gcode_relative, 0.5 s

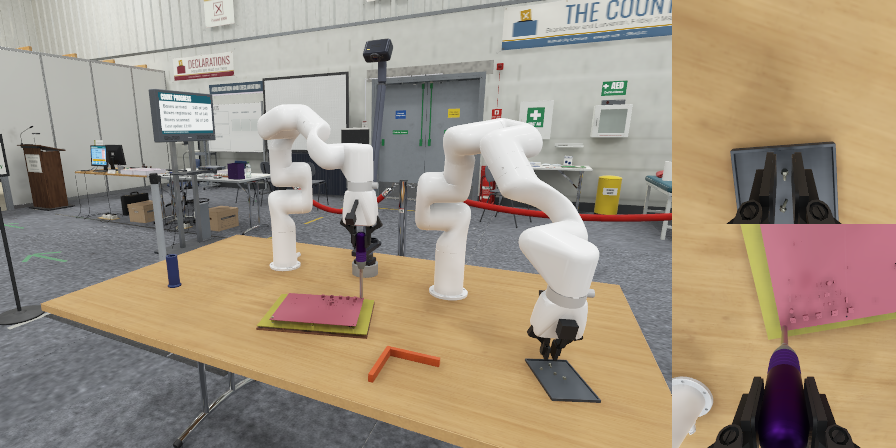R 281 103 222, -1 1 -100, 10 -100 -1, 31. L 394 631 45, -25 -8 -97, -30 95 -1, 12. Camera 1371 569 547, -87 -44 -23, -45 89 -1

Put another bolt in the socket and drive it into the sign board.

T1 G91 G1 X0.3 Y0.0 Z-4.1 A0.0 B0.0 C0.0 S0.2
